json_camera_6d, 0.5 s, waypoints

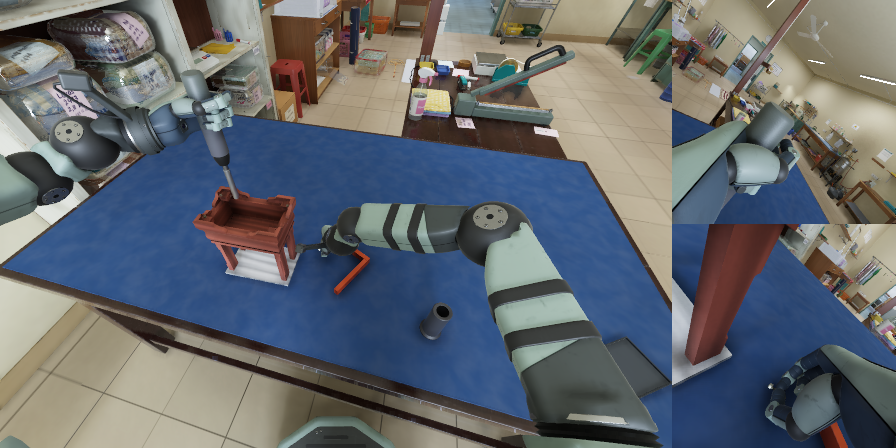R -35 73 754, -21 65 73, 0 -74 67, 0, tips 15 32 90, 16 43 92, 5 37 56, -8 35 49. L -146 -162 388, 97 15 -17, -22 73 -65, 0, tips 29 -55 86, 17 -33 55, 5 -33 55, -8 -30 51. Base. Head 0 48. Camera 1377, 0 -67 -75
{"right": {"position": [-0.035, 0.073, 0.754], "rotation": [-0.978, -0.139, -0.157, -0.001, -0.744, 0.668], "gripper": 0.000, "thumb": [0.015, 0.032, 0.090], "index": [0.016, 0.043, 0.092], "middle": [0.005, 0.037, 0.056], "ring": [-0.008, 0.035, 0.049]}, "left": {"position": [-0.146, -0.162, 0.388], "rotation": [-0.026, -0.667, -0.744, -0.221, 0.730, -0.647], "gripper": 0.000, "thumb": [0.029, -0.055, 0.086], "index": [0.017, -0.033, 0.055], "middle": [0.005, -0.033, 0.055], "ring": [-0.008, -0.030, 0.051]}, "base": [0.000, 0.000, 0.000], "head": [0.000, 0.837]}

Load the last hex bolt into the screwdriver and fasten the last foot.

{"right": {"position": [0.009, 0.044, 0.699], "rotation": [-0.928, -0.233, -0.292, -0.036, -0.724, 0.689], "gripper": 0.000, "thumb": [0.016, 0.035, 0.089], "index": [0.016, 0.041, 0.090], "middle": [0.005, 0.038, 0.056], "ring": [-0.008, 0.035, 0.050]}, "left": {"position": [-0.068, -0.165, 0.381], "rotation": [-0.021, -0.665, -0.746, -0.221, 0.731, -0.646], "gripper": 0.000, "thumb": [0.029, -0.057, 0.085], "index": [0.017, -0.039, 0.048], "middle": [0.005, -0.040, 0.047], "ring": [-0.009, -0.039, 0.044]}, "base": [0.000, 0.000, 0.000], "head": [-0.001, 0.837]}
